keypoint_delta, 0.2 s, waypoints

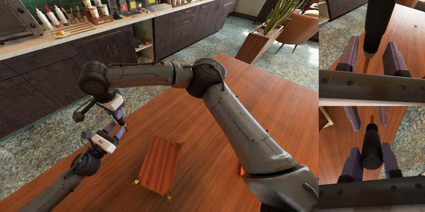R -181 373 239, -1 100 0, -88 -1 47, 34. L -195 460 214, 46 0 89, 89 0 -46, 44. Base. Head -27 54. Camera 643, 0 81 59, 100 0 0

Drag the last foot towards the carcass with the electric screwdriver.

R500499500470500515530500483 L509500517500500500500500500 B500500500 E500500
